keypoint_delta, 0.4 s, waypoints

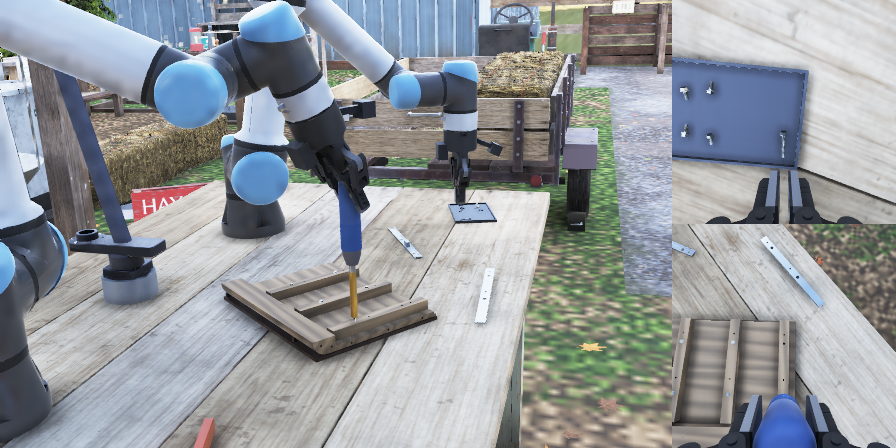R 8 286 1069, 35 91 23, 58 -1 -82, 32. L 265 453 1663, 0 100 0, 6 0 -100, 6. Camera 524, -1 30 96, 100 5 0

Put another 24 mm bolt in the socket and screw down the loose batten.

R500504499505501492493501508 L500500500500500496500500504
